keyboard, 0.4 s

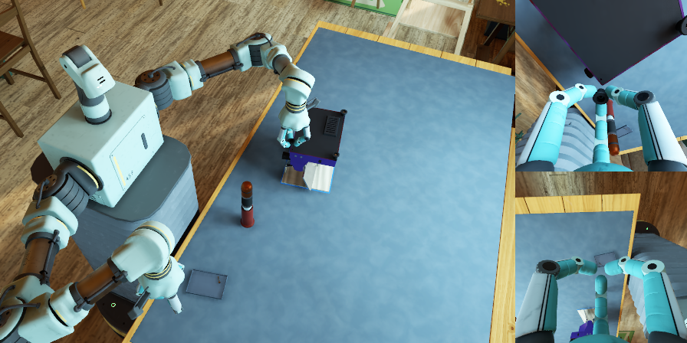R -194 959 385, 0 100 0, -57 0 82, 14, tips 0 -15 132, 13 7 133, -13 7 132. L 118 1039 933, -1 100 0, 93 0 -36, 16, tips 0 16 146, 14 -8 146, -14 -8 146. Base. Camera 2034, 1 79 61, 100 -1 0

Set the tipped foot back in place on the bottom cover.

L> d4 f21 w4 x15
